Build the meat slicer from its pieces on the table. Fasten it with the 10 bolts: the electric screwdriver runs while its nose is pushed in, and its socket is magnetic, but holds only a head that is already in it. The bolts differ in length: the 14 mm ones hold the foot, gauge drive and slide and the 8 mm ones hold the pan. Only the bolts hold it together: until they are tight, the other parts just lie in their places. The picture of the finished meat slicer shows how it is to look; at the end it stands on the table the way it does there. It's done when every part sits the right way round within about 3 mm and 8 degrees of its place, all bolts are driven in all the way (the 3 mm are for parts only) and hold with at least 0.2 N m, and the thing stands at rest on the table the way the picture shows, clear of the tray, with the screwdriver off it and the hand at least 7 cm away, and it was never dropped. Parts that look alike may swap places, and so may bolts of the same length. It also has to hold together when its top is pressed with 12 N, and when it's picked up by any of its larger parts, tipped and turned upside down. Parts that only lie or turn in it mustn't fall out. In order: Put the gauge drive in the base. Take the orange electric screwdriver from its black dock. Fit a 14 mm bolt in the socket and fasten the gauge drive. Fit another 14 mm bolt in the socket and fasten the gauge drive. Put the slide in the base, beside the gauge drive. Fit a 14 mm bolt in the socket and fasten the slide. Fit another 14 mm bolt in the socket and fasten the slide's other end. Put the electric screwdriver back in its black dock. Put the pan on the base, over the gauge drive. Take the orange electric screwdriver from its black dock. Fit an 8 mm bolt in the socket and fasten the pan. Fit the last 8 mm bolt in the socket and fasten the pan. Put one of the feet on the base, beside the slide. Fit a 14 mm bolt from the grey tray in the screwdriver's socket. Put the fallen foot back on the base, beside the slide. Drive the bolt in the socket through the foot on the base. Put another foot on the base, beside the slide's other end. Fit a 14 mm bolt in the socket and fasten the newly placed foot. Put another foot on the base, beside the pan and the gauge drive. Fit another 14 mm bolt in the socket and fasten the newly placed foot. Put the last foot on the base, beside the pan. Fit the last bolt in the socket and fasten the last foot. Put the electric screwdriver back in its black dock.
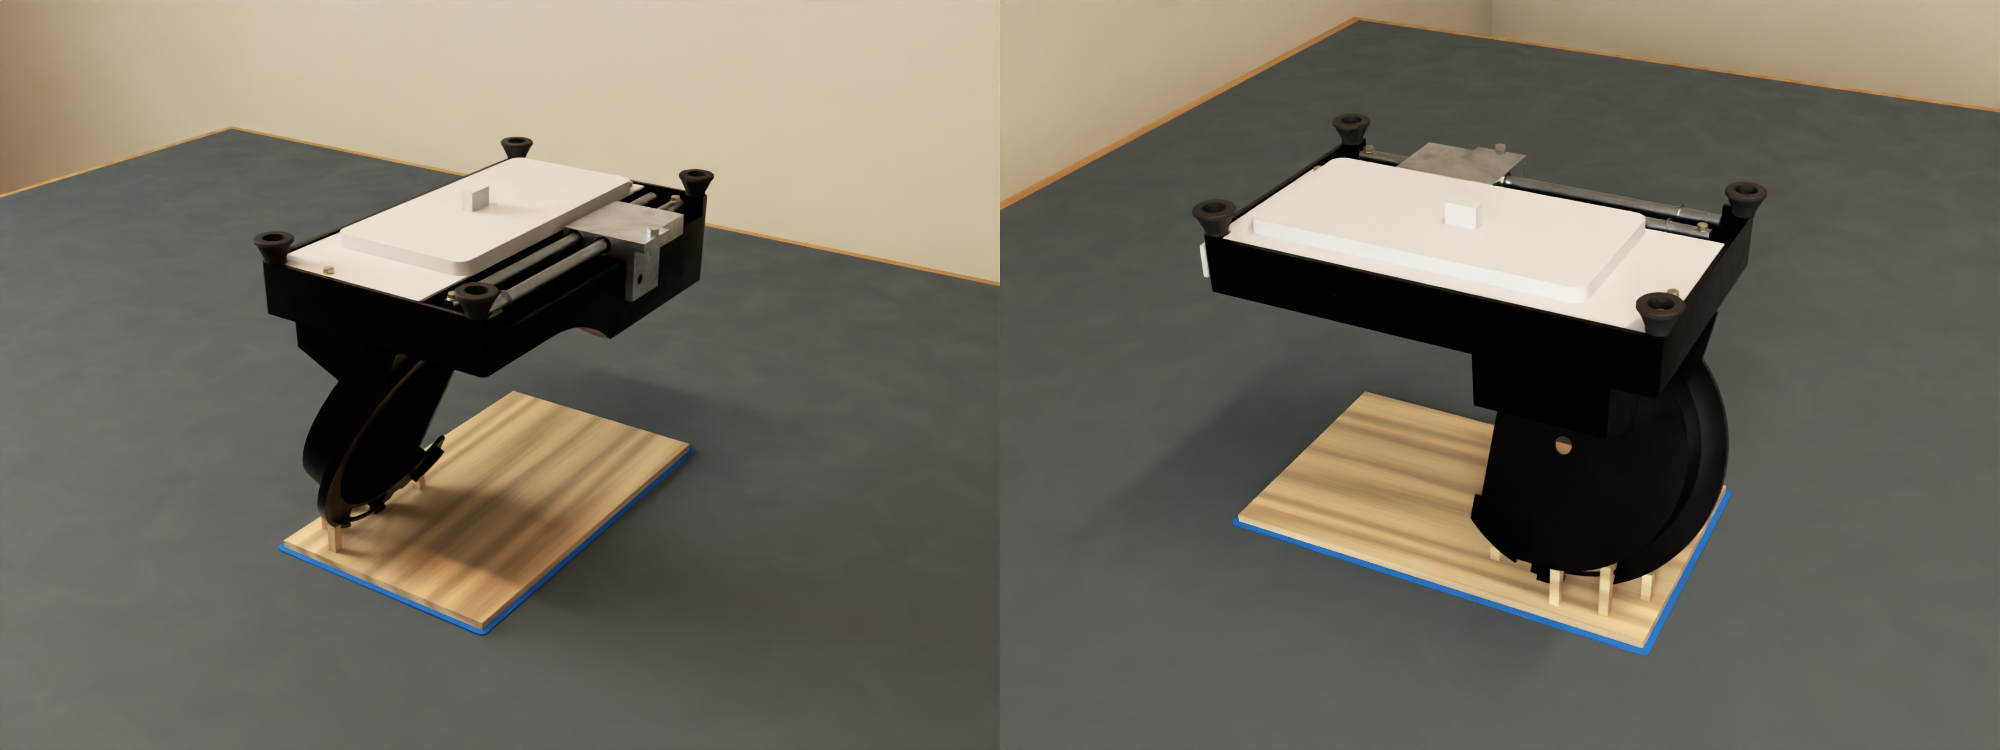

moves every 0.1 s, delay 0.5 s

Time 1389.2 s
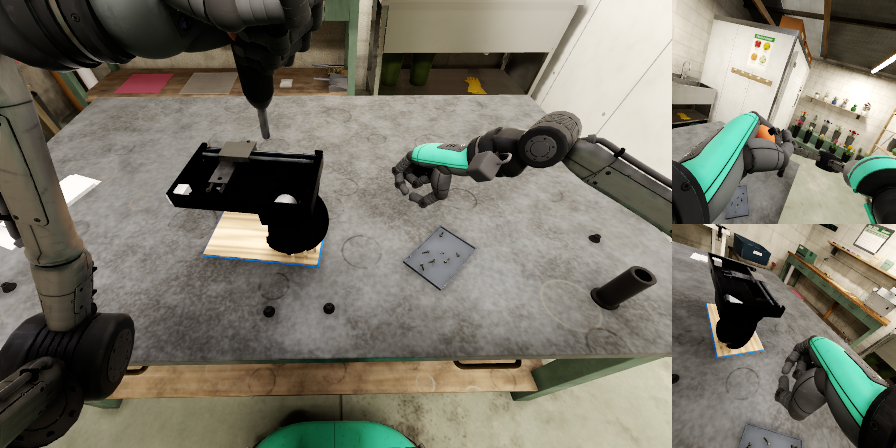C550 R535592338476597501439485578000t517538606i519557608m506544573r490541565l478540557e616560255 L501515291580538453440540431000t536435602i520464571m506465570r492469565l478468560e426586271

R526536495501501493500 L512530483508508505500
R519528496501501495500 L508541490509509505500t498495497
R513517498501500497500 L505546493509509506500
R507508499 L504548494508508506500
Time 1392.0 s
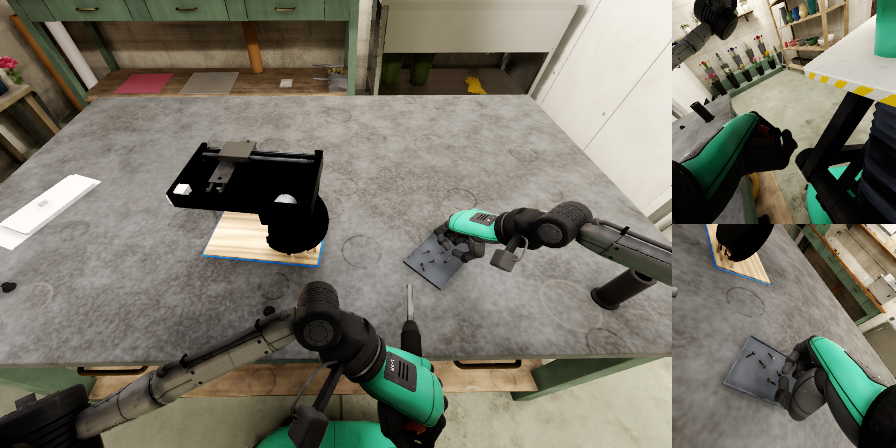C550 R562626333497600504439495579000t517537606i519557608m506544574r490540566l479539560e622557243 L524616253510593465404518521000t536434601i520464570m506465570r491469564l478468560e421597251

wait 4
Lm500491486
hold
hold
hold
Lm501490486
hold
hold
Lt498496498
hold
hold
Li503493485
R500502499
R500507498
R500512498 Li502493485
R501515498 Lm500491486
R501514498
R501510499
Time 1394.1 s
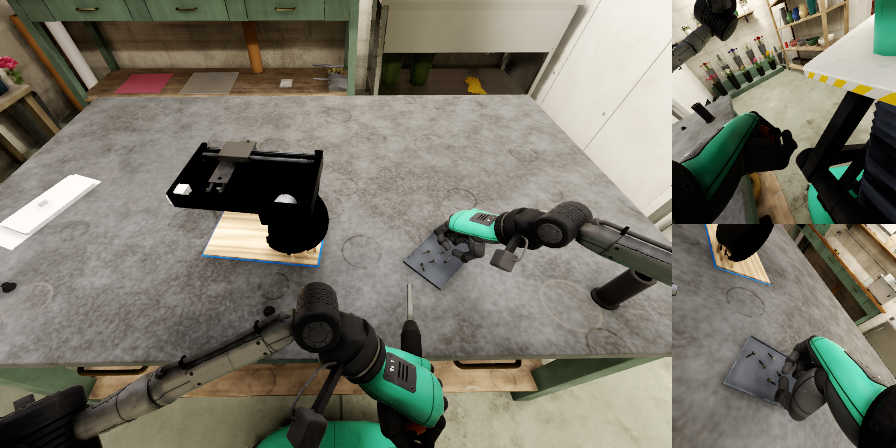C550 R562626333497600504439495579000t517537606i519557608m506544574r490540566l479539560e622557243 L524616253511593466404519521000t536435602i520464570m506465570r491469564l478468560e420597251

R500505500
hold
Lm499490486
hold
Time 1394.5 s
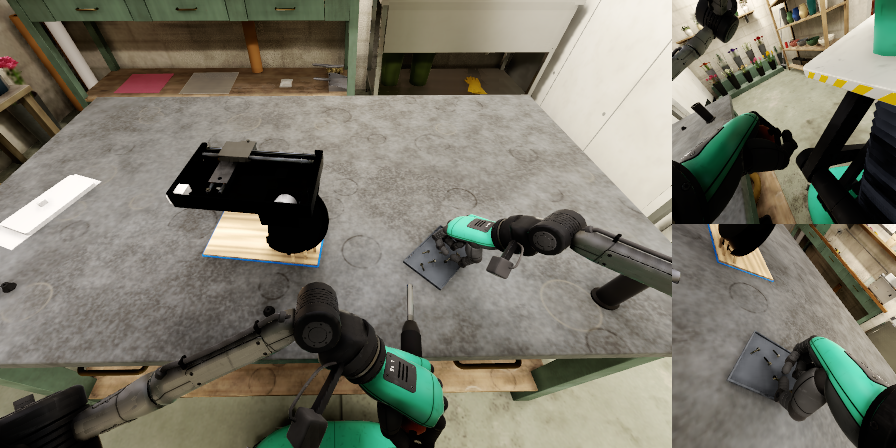C550 R563631332497600504439495579000t517537606i519557608m506544574r490540566l479539560e621559243 L525616253511593466404519521000t536435602i520464570m506465570r491469564l478468560e420597251

Lt498495498
hold
hold
hold
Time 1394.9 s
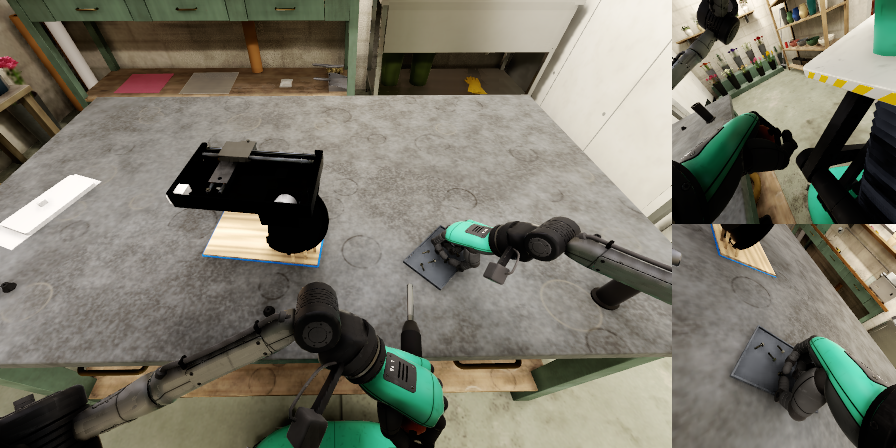C550 R563634332497600504439495579000t517537606i519557608m506544574r490540566l479539560e621560243 L524616253511593466404519521000t536435602i520464570m505465570r491469564l478468560e420597251

Lm500490486
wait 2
Lt498495496i501493485
R500500500
R500501500
R500502500 Lm501490486
R500502499
R500502499t500500501 Li502493485
Rt500501501i500498500
Rt500504501i500495500 Lt498496498
hold
Rt500504500i500496500
Rt500500499i500499499
